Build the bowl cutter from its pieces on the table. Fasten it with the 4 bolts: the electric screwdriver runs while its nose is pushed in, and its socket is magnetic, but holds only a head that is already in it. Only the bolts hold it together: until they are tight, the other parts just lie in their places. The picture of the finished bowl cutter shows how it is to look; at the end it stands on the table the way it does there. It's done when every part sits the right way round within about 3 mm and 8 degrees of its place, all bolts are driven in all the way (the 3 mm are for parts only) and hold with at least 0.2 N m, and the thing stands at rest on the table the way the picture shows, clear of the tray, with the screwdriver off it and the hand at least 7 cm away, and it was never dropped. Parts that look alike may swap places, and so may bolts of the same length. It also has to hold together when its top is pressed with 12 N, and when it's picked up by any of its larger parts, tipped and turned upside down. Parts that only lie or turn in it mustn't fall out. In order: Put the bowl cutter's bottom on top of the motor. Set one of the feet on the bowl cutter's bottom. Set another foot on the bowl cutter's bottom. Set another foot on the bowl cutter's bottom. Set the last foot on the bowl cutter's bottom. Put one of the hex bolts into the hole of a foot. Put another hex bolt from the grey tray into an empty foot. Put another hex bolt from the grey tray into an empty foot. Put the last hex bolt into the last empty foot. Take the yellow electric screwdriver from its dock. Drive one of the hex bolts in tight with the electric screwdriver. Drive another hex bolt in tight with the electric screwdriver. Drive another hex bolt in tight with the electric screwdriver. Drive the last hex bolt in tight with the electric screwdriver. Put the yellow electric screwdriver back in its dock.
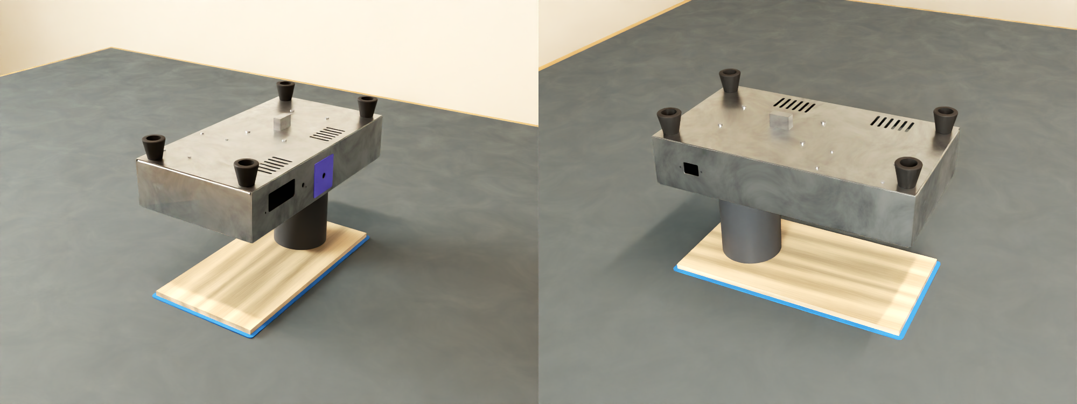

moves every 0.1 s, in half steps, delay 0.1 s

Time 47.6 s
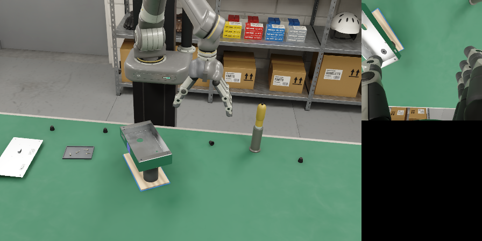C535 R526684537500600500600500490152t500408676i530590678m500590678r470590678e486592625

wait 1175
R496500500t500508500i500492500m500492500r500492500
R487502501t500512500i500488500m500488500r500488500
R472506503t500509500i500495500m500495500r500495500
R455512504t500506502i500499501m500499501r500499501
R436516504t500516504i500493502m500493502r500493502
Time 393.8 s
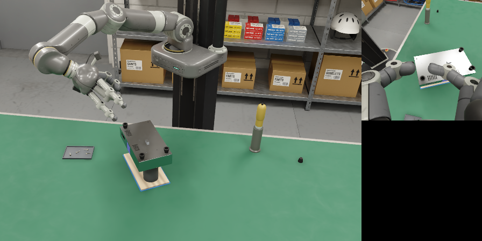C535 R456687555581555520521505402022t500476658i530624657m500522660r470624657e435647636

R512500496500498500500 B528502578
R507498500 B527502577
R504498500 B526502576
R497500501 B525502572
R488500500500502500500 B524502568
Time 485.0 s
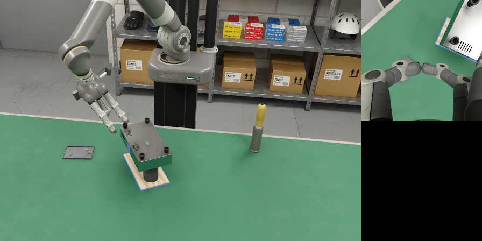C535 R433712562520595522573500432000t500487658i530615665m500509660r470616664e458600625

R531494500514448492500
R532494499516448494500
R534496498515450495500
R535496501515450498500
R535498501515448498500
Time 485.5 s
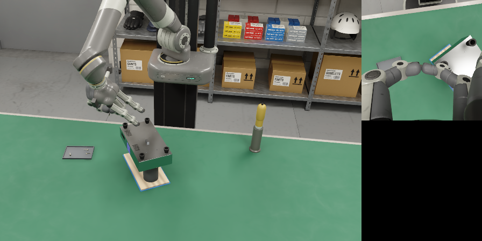C535 R442710561510591541597500476000t500487658i530615665m500509660r470616664e461603618

R533498500516448501500
R535500501518450502500
R537500502517450504500
R537498502517448506500
R537496502516448508500
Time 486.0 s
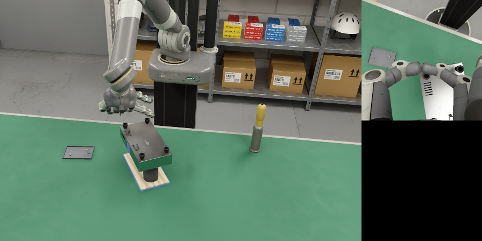C535 R451710561486583554597500526000t500487658i530615665m500509660r470616664e469604611

R537498502516450508500
R537500505515450510500e538496493
R537500505514450511500
R536500504513450513500
R536500504512450515500
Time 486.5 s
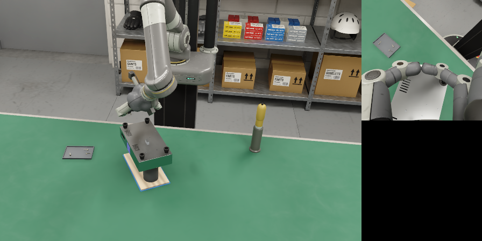C535 R461709562453572550573500568000t500487658i530615665m500509660r470616664e480603608

R537500505511450516500
R536500506508450517500
R535502508507450519500
R533502507508456524500
R535504505510470533500e548520469
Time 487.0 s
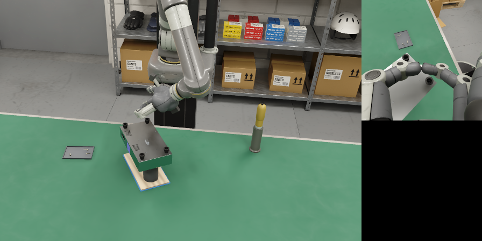C535 R471709563423559526532500595000t500487658i530615665m500509660r470616664e493600610

R538506503508484536500
R546510503506494532500m500499500
R549512505504500524500
R544518505
R533524504
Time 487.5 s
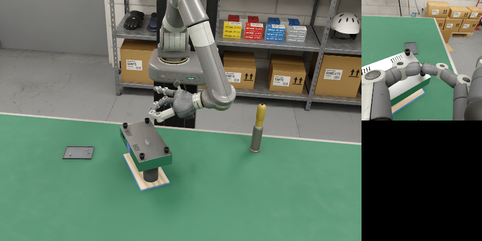C535 R482711563407533516517500599000t500487658i530615665m500509660r470616664e508608600

R515522502
R503516499
hold
hold
Rm500499499
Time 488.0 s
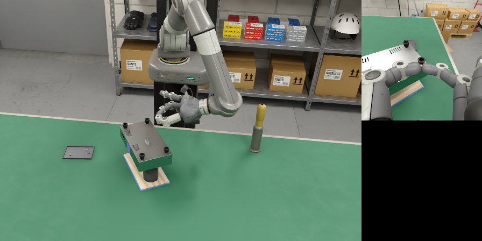C535 R486715564407532517517500598000t500487658i530615665m500509660r470616664e511612596

hold
hold
Rt500501500
hold
hold
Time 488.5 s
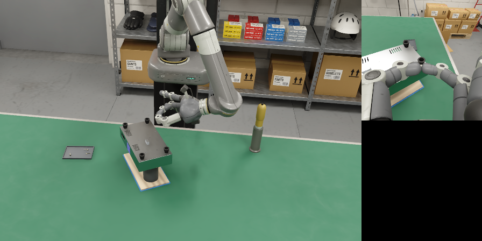C535 R486715564407532517517500598000t500487658i530615665m500509660r470616664e511612596

hold
R500500500500498500500
hold
hold
hold
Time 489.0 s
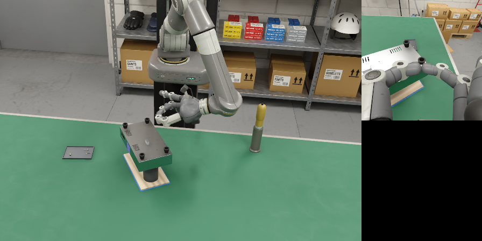C535 R486715564407532516516500599000t500487658i530615665m500509660r470616664e511612597

hold
hold
Rt500501499
hold
hold
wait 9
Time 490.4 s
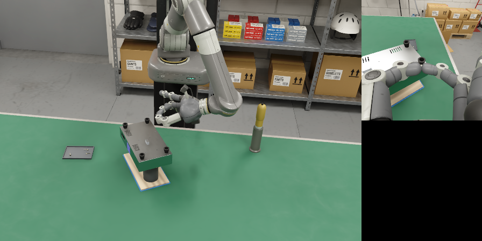C535 R486715564407532516517500599000t500487657i530615665m500510660r470616664e511612597

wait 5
R497500501
R494500501
R488500504
R481500504
R476500504e484498499
R476500504
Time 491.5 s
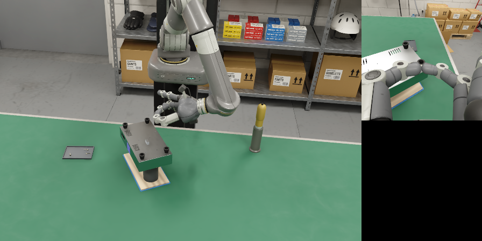C535 R484715564407532516517500599000t500487657i530615665m500510660r470616664e510611597

R475500506t500501500
R478500505
R482504505
R489510502
R494510501
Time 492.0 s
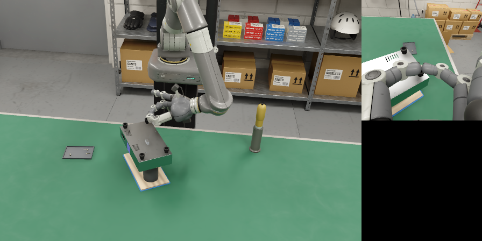C535 R477716566407532516517500599000t500487658i530615665m500510660r470616664e506610597

R498506499
hold
R500500500
hold
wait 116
R500502500499500497500
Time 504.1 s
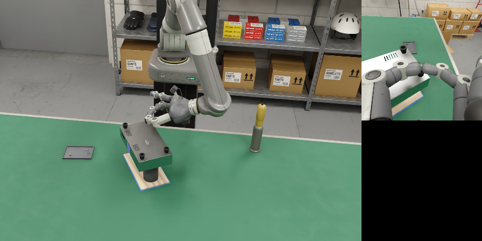C535 R477717566407532516517500599000t500487658i530615665m500510660r470616664e506611597

R497502501499500490500
R496504500497500482500
R494504501494502475500
R494504501496502476500e454474528
R497504501497500482500
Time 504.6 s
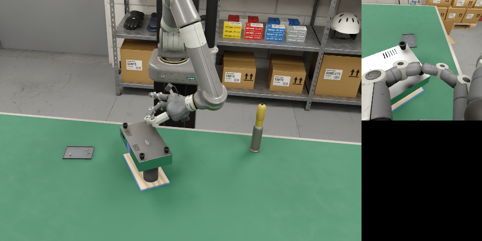C535 R476719566412546515517500599000t500487658i530615665m500510660r470616664e500607600

R498502499499500490500
hold
hold
hold
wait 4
R500500500500500496500
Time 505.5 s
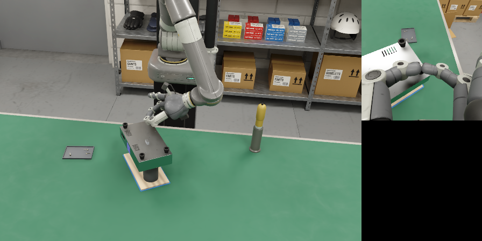C535 R476719566415551515517499599000t500487658i530615665m500510660r470616664e495605603

hold
R500500500501498498500
R500500500
hold
hold
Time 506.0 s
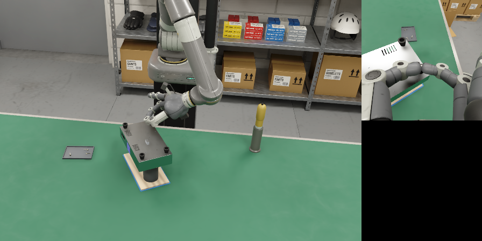C535 R476719566416553515516498599000t500487658i530615665m500510660r470616664e495604604

hold
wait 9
Rm500499500
hold
hold
hold
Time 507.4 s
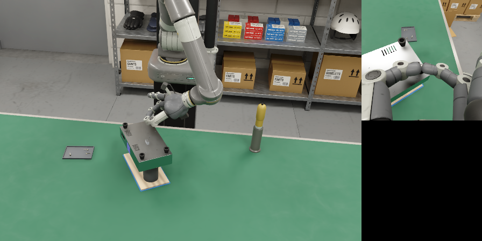C535 R476719566416553515516498599000t500487658i530615665m500510660r470616664e495604604

Rm500498499
Ri500503498m500499500
Ri500501499
Rt500499500i500501500m500501500
Rt500498500i500499501m500502500
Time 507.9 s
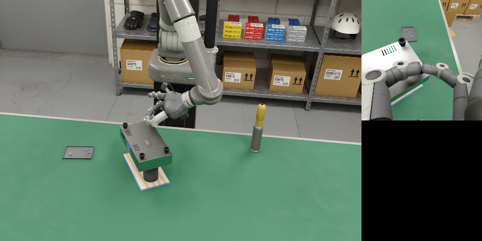C535 R476719566416553515516498599000t500487658i530616664m500510661r470616664e495604604

hold
Ri500502498m500503500r500503498
R500498500i500506495m500502500r500506496
R500496500i500507494r500507495
R500496500t500496500i500506495m500504500r500505496
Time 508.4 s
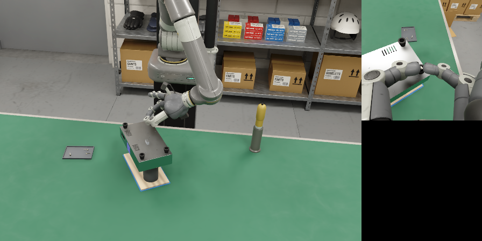C535 R476719566416553515516498599004t500486658i530619662m500513660r470621661e495604604

R500496500i500504497
R500496500
Ri500501499r500501499
hold
Ri500502498
Rr500502498
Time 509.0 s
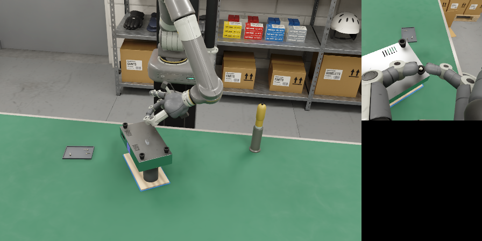C535 R476718566416553515516498599011t500482658i530623659m500516661r470623659e495603605

Rr500502498
Ri500503497
hold
Rr500503497
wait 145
R500496500t500501500i500502498m500498499r500502498
R500488500t500503499i500500499m500495497r500500499
R496478500501504498500t500505498i500496503m500492496r500496503
R488470497499510497500t500505498i500493506m500492496r500493506
R478466493496522495500t500499501i500503497m500502502r500503497
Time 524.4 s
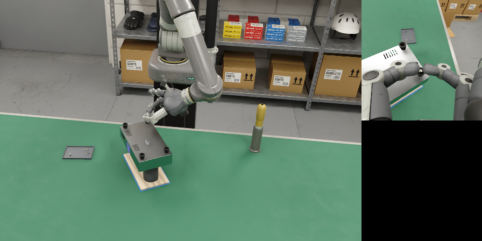C535 R475715566417553517518498598003t500485657i530617664m500511658r470617664e495602606

R472466492494536491500i500507494m500505503r500507494
R468470491493548489500
R464474489494550487500i500506495r500506495
R461480490493550489500e458510495
R459484490492550490500
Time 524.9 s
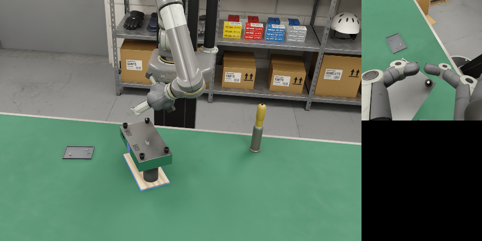C535 R467706564435563542554500584008t500483658i530624658m500514660r470624658e489601609

R456488491490550489500
R456490491489550491500
R456492491488550492500
R454494490488550492500
R453494492488550492500
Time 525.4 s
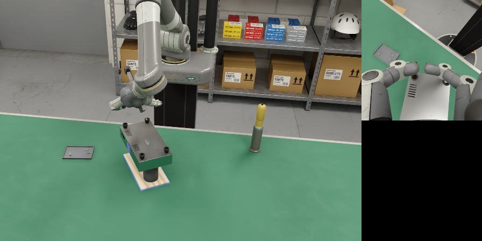C535 R455704562466572560587500548008t500483658i530625657m500514660r470625657e477604607

R455494493487548494500
R457496494486548496500
R455498493485550498500
R455498493486550500500
R457498494486550500500
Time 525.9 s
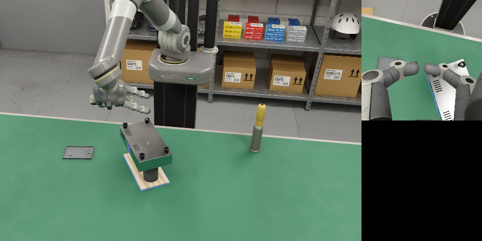C535 R443703560499581558600500502008t500483658i530625657m500514660r470625657e466607609

R458500495485550502500e459502524
R457500497486550503500
R457500497485550505500
R457500497487550506500
R459502498487548506500
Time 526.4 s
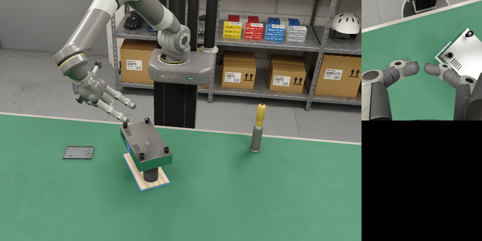C535 R431703559521588542589501455008t500483658i530625657m500514660r470625657e456608614

R458506495487548509500
R460508496488550511500
R461510494488550511500
R463512495491548511500
R463516498492550512500
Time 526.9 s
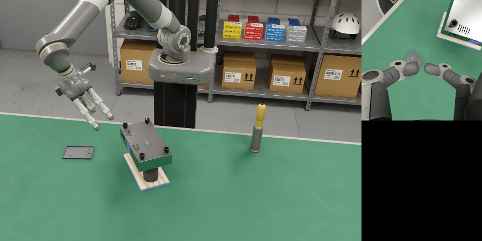C535 R420705557528594521558501419008t500483658i530625657m500514660r470625657e452606621

R467518496491550514500
R469520497493550515500
R471526498493548515500
R473530497495548516500
R475530498498550515500
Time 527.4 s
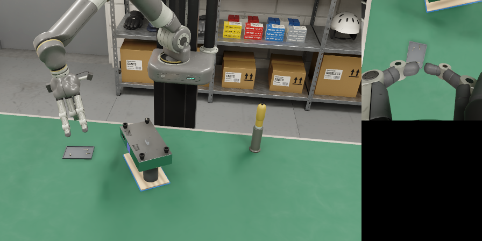C535 R411711557521598503513500401008t500483658i530625657m500514660r470625657e453604624

R479532496500550514500
R482534498502548515500
R487536499502548515500
R490536496504548517500
R490538496505548515500
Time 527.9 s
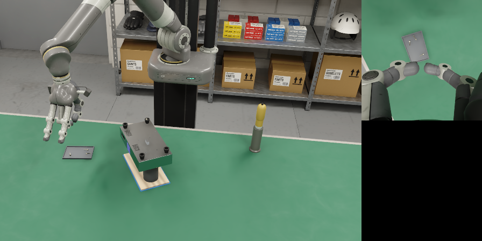C535 R406720556508600497465500406008t500483658i530625657m500514660r470625657e456603622

R492538497506548513500
R494540498509550513500
R493540496509550513500
R492540495510548511500
R490540496511548512500
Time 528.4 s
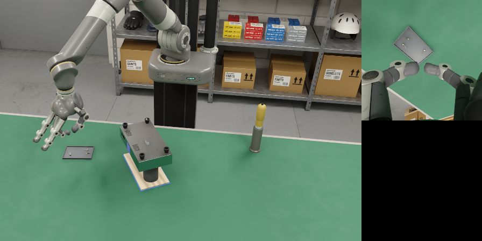C535 R404731555496600504426500433008t500483658i530625657m500514660r470625657e461606613

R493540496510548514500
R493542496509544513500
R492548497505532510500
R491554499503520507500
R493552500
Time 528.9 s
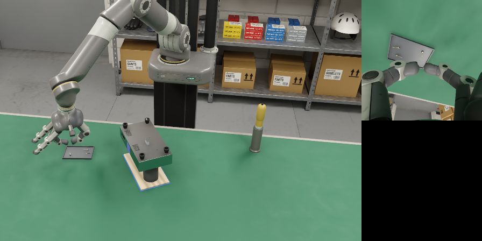C535 R402744555490598515406496467008t500483658i530625657m500514660r470625657e464616601

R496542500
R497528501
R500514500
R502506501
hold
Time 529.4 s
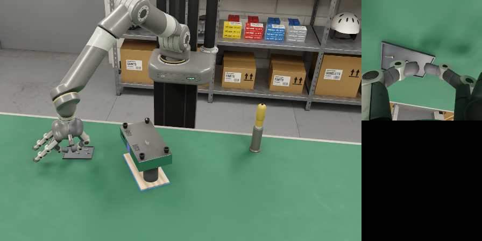C535 R401752555490598515405495468008t500483658i530625657m500514660r470625657e462622597

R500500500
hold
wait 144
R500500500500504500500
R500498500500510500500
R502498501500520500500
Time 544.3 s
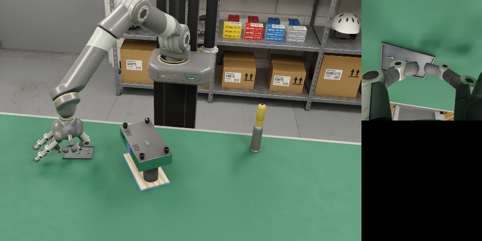C535 R401752555490598515405495470008t500483658i530625657m500514660r470625657e462622597

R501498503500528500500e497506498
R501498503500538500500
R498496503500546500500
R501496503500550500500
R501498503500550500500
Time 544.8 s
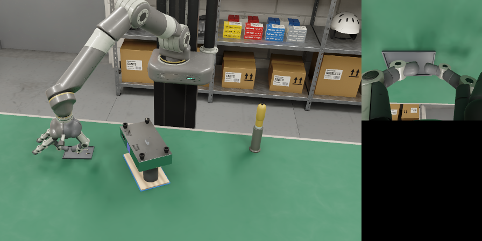C535 R402751555496598517400495505008t500483658i530625657m500514660r470625657e462624595

R500496504500550500500
R500496504500550500500
R501496503500548500500
R501496503500550500500
R501496506500550500500
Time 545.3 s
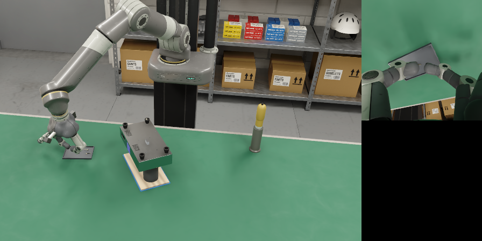C535 R402750555504598517414495551008t500483658i530625657m500514660r470625657e462627593

R500496507500550500500
R501496506501550498500
R501496503500548500500
R500496504500548500500
R501496506500550500500
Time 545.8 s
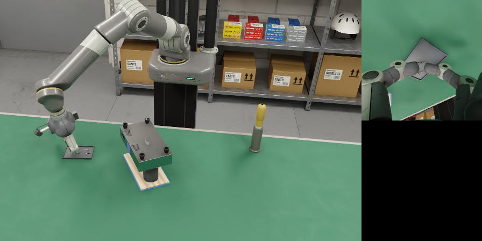C535 R403749556512598514448494585008t500483658i530625657m500514660r470625657e462628593

R501498506500550500500
R502496504498548499500
R501496506500548500500
R500496507500550500500
R501498506500550500500
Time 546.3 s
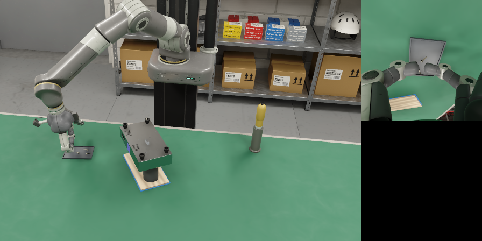C535 R403748557517598506494495600008t500483658i530625657m500514660r470625657e463627592

R501498506500550500500
R501498506500550500500
R503496507500548500500e508490503
R503498507500546500500
R500500507500540500500
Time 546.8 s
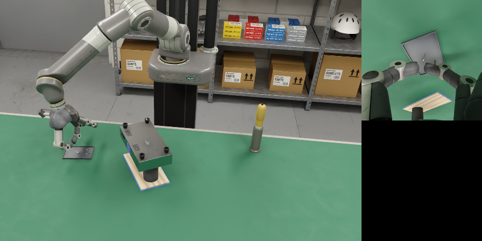C535 R403748558517598497541495591008t500483658i530625657m500514660r470625657e466625592

R503512507500526500500
R505522510500512500500
R504522509500504500500
R502516504
R500508500
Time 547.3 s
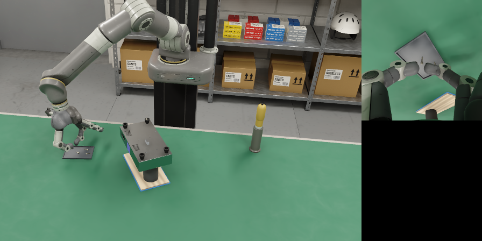C535 R403752560517598494557495582008t500483658i530625657m500514660r470625657e467626592

hold
hold
R500500500
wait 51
R502498501
R506494502
R511490502500496500500
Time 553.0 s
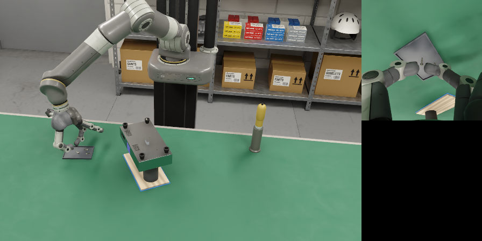C535 R403752560517598494556495582008t500483658i530625657m500514660r470625657e467626591

R511492502499484502500
R508496503498470503500
R508496503498458503500
R508494503498452503500
R508494503497450505500
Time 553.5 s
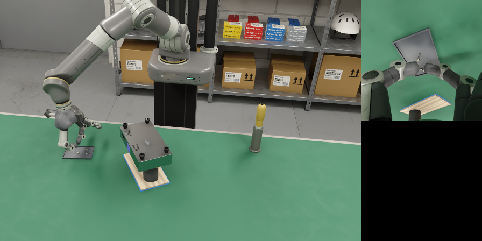C535 R406750560516599497533498594008t500483658i530625657m500514660r470625657e468623593

R509496501497450505500
R509494501497448505500
R511496502498448503500
R509496501497450505500
R509494501497450505500
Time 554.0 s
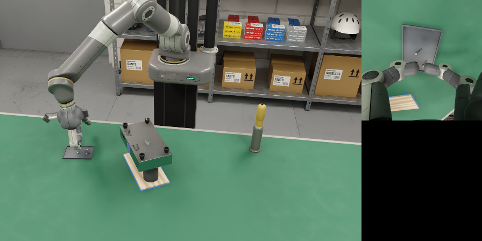C535 R409749561512599501484501599008t500483658i530625657m500514660r470625657e468619596

R510494504497450505500
R508496503497450505500
R510496504498448503500
R509494501498448503500
R511496502497450505500
